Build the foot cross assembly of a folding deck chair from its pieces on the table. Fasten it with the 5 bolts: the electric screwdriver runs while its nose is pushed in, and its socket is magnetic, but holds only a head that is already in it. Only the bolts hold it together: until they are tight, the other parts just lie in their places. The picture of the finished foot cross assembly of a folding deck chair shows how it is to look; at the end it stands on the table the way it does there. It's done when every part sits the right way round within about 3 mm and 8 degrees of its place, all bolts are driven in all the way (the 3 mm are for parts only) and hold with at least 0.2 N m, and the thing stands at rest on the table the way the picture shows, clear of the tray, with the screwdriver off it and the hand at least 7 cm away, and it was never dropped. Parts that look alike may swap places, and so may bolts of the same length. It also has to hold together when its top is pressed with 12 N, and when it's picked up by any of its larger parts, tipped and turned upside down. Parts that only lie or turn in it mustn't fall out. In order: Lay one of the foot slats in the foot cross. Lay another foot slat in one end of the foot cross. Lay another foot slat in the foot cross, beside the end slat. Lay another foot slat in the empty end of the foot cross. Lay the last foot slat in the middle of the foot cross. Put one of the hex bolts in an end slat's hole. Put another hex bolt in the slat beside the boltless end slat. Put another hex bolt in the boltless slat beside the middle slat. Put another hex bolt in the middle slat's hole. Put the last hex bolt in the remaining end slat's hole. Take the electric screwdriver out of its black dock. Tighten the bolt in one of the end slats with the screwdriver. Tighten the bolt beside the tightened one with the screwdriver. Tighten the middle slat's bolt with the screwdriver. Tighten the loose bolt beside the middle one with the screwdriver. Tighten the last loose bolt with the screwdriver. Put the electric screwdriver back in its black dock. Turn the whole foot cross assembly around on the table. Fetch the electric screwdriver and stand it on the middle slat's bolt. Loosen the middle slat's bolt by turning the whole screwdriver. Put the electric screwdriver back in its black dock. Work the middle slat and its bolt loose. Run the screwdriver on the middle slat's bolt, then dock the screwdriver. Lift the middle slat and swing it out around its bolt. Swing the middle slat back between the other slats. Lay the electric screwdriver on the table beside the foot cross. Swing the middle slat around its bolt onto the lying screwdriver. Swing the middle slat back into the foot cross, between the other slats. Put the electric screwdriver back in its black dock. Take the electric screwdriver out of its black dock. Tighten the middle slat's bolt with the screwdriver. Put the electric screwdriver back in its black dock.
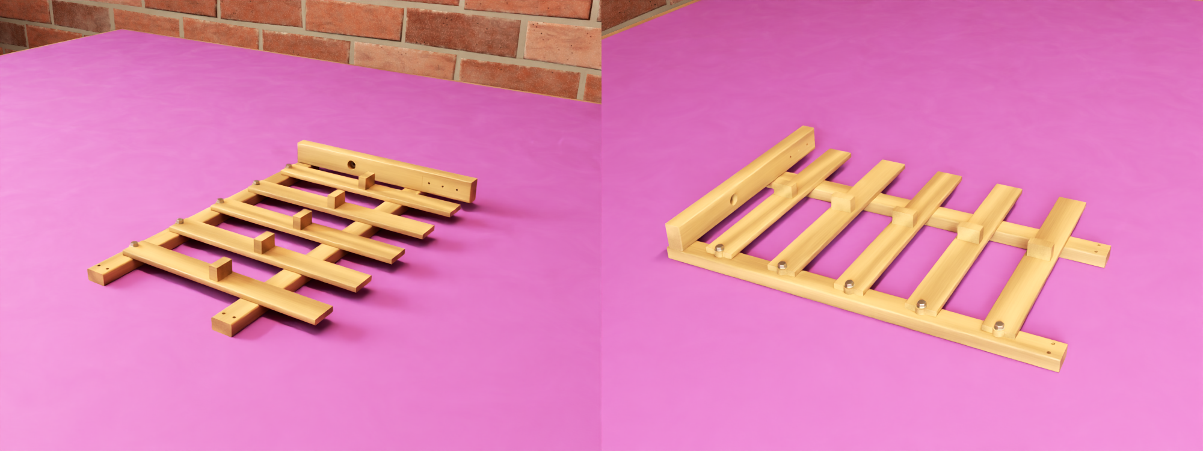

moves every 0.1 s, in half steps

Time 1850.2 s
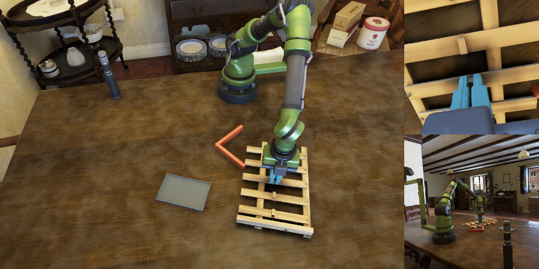C548 R553680366500600500402500519010e561576428

hold
R500500500
hold
hold
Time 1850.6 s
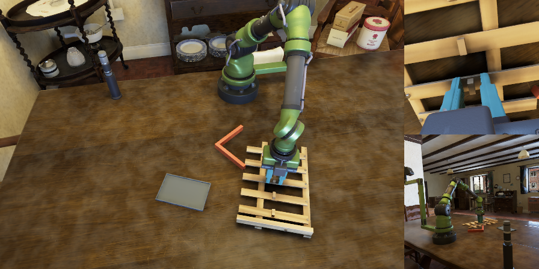C548 R553680365500600500402500519026e561576428

hold
hold
hold
hold
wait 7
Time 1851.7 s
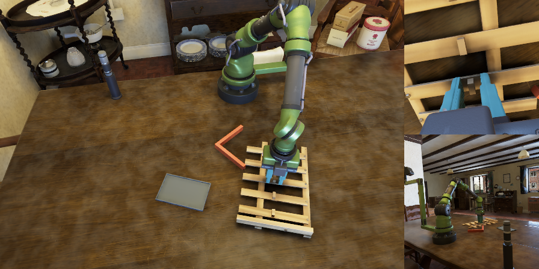C548 R553680365500600500402500519026e561576428

hold
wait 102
R500498500
R501494501
R501486501
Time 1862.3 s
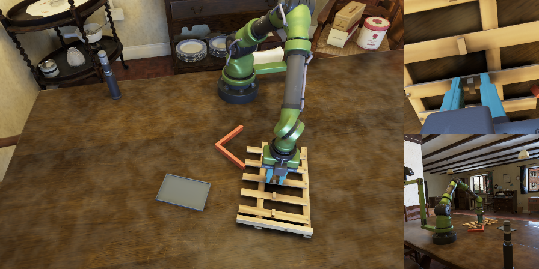C548 R553679366500600500402500519026e561576428

R501474501
R501466499500496500540
R504468496500490500540
R507474496499484499540
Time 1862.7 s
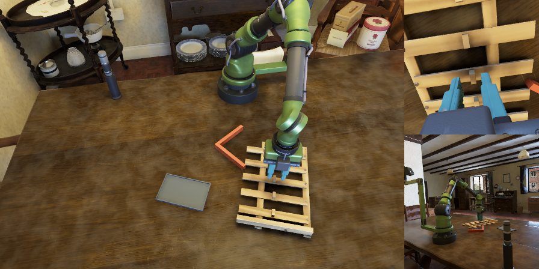C548 R554673365500600499401500516035e560573431

R512486495499476499540
R513496491501470499534
R516500488501466499500
R517500489500464497500
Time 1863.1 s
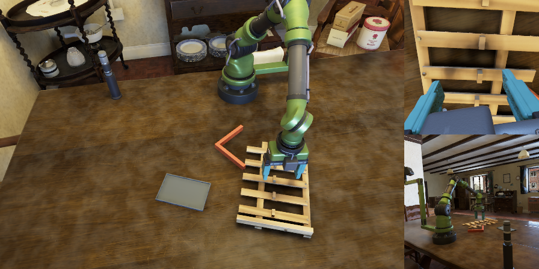C548 R557671363501600500400501494084e559573430

R517500489499464499500
R517500489500464500500
R517500489501464499500
R516500491501464499500
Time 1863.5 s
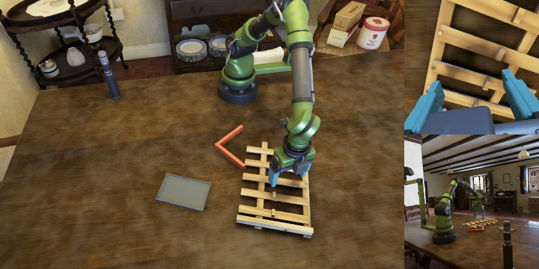C548 R561671361502600501406503466084e557574428

R517498492500464497500
R517498492500464497500
R516500491501466499500
R517500489501466499500
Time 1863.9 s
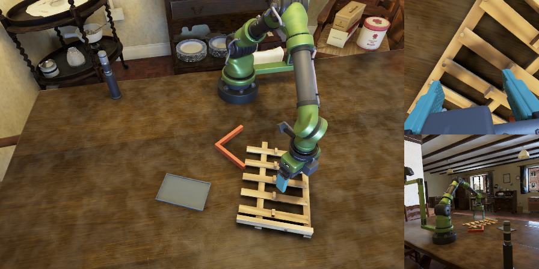C548 R564671359504600502419504442084e556576426

R517500489500464500500
R516500491500464500500
R516500491501464499500
R516500491501464499500
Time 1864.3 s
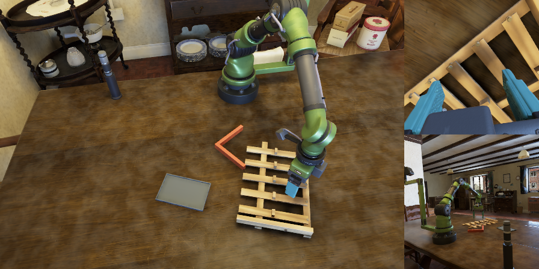C548 R568671357503600504438505422084e556578423

R515500489501464499500
R516500491501466499500
R516500491501466499500
R516502491500466500500
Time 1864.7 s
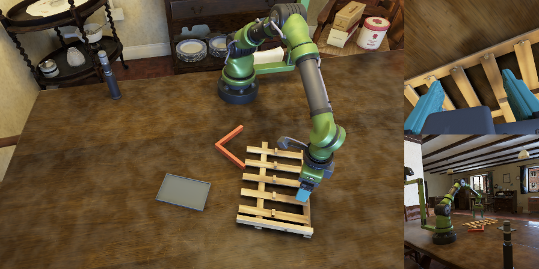C548 R572671355503600506462507408084e555581421

R514512492500472500500
R510520493501478501500
R506528495501486501500
R506530497500492500500
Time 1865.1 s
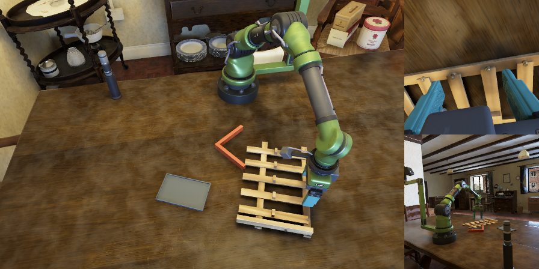C548 R574675353501600507478508403084e556585418

R503528500
R500524500
R499516499
R500508500
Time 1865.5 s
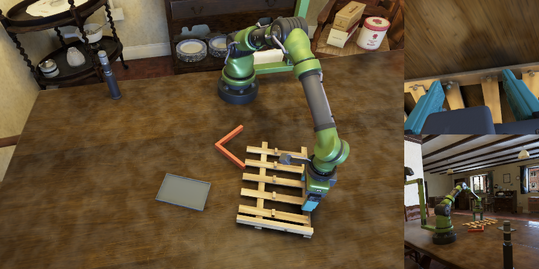C548 R574680353501600507480507402084e557587416

R500504500
hold
hold
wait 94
R500498500500500500495
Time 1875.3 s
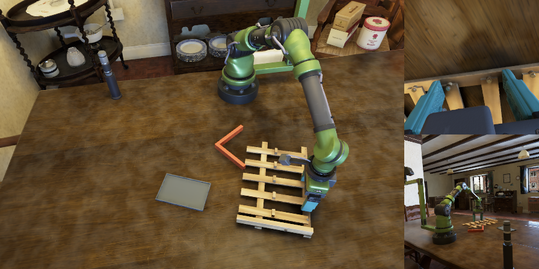C548 R574680353501600507480507402084e557588416

hold
hold
R500500500500500500505
R500500500500500500496
hold
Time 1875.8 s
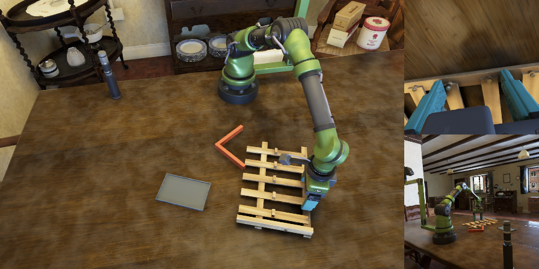C548 R574680353501600507480507402079e557587416

hold
R500500500500500500505
R500500500500500500490
R500500500500500500496
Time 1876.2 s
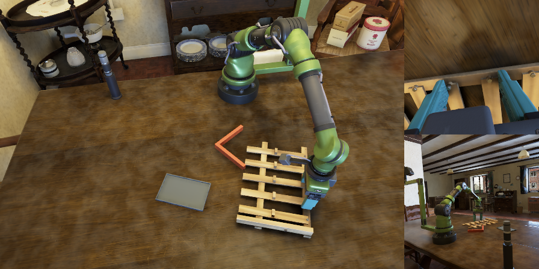C548 R574680353501600507480507402072e557587416

R500500500500500500493
hold
hold
hold
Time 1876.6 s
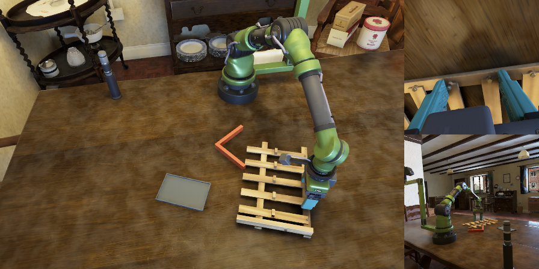C548 R574680353501600507480507402072e557587416

hold
hold
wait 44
R500500500501500499486
hold
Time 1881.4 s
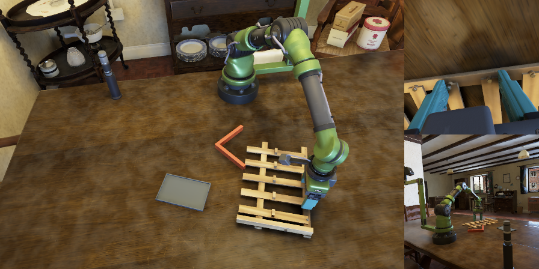C548 R574680353502600507480507402072e556587416

hold
hold
hold
hold
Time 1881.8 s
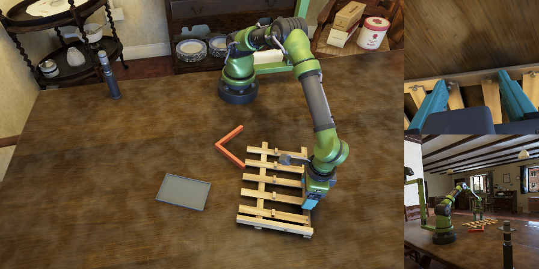C548 R574680353502600507480507402072e556587416

hold
hold
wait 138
R500500500500500500514
R500500500500500500512e507502502
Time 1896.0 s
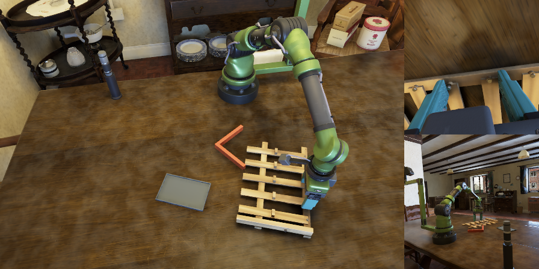C548 R574680353502600507480507402072e556587416

hold
hold
hold
hold
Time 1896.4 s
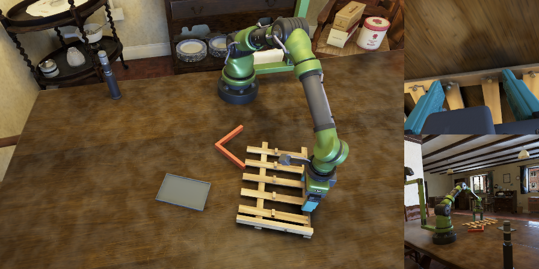C548 R574680353502600507480507402084e557588417

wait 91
R500498500
R500494500
R500480500
R501460501
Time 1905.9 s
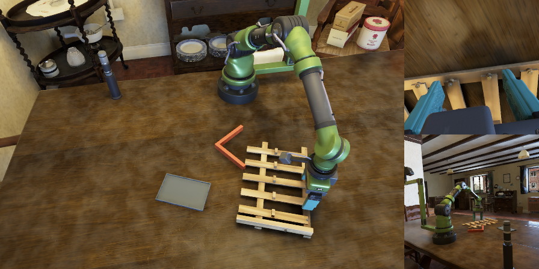C548 R574677353502600507480507402084e557587417

R500444503
R499432501
R497428500500500500468
R499426499
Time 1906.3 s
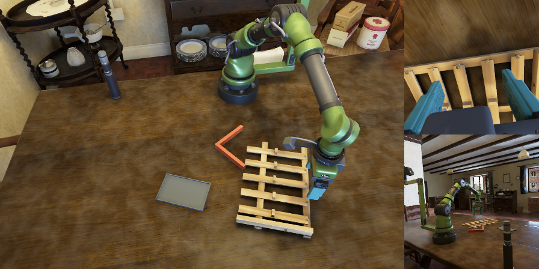C548 R574662353502600507480507402084e556581421

R499426499
R500424500
R500424503
R496424504501502501500
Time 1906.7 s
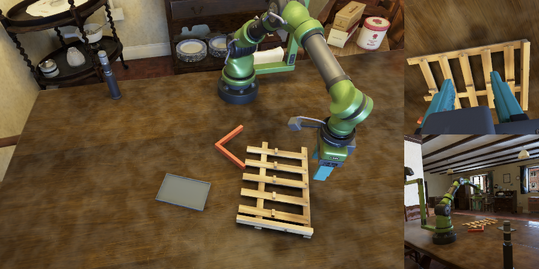C548 R574645353502600507480507402052e554577424

R483426514
R465428524500504503500
R445436538501506504500
R430448551503508506500
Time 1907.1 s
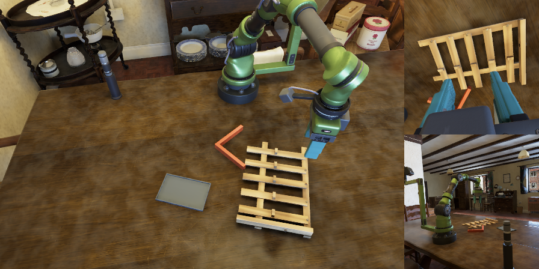C548 R564630360499600507476507403052e551570431

R419464559503510509500
R413478565503510509500
R411490566503510509500
R411500563503510509500
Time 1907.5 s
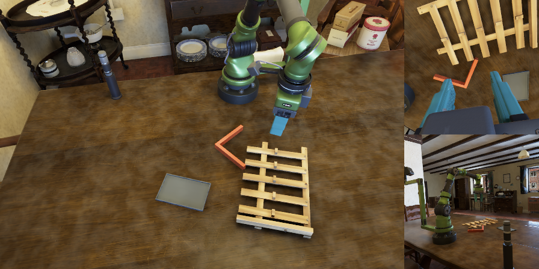C548 R546625374494599508468506405052e544560445

R412502561503510509500
R411500563503510509500
R414498566503510509500
R416496565503510509500
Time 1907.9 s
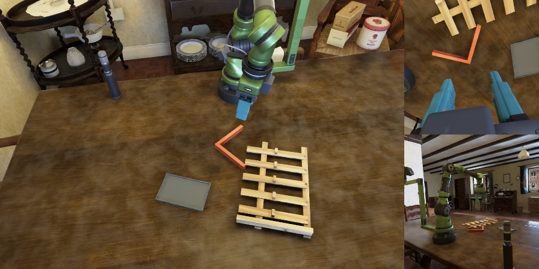C548 R526625388489599510460505408052e538555458

R417498561503510509500
R416500559503510509500
R414500561504510507500
R414500561504510507500
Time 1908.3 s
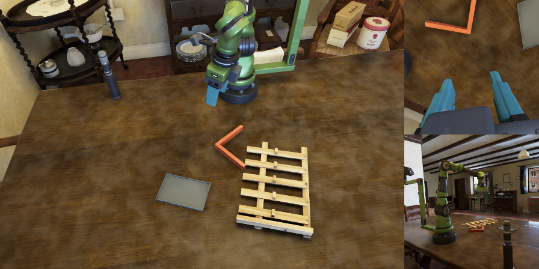C548 R507625402484598513453504412052e534553468

R414500563504510507500
R414500566503510509500
R414500566503510509500
R417500564504510507500
